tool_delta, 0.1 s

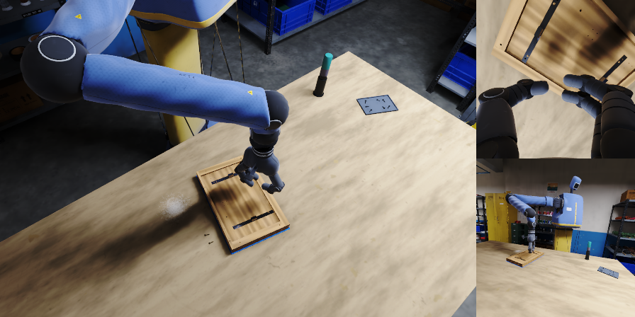R 72 872 542, 0 100 0, -83 0 56, 22, tips 0 -23 158, 15 22 160, -15 22 160. Base. Camera 954, 0 80 60, 100 -1 0

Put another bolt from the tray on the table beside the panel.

R452487500499499508501t500499500i500501500m500501500 B500500500
